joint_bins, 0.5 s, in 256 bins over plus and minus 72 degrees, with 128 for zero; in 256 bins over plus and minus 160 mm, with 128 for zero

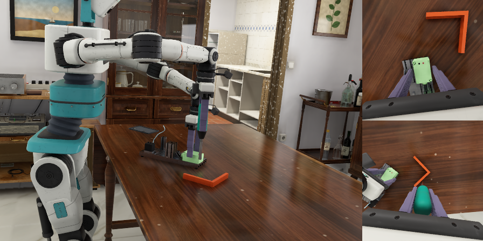R joints 99 37 -100 87 -83 86 -131, 520 -197 981, 1 0 -100, 1 -100 0, 37. L joints 76 2 -95 57 -98 79 26, 522 -7 822, -2 -1 -100, -51 -86 1, 63. Torso joints 397. Base. Camera 319 -1539 1292, 9 97 -21, 99 -8 7

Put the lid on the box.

128 128 128 128 128 128 128 1 131 129 129 131 129 131 129 121 128 128 128 128
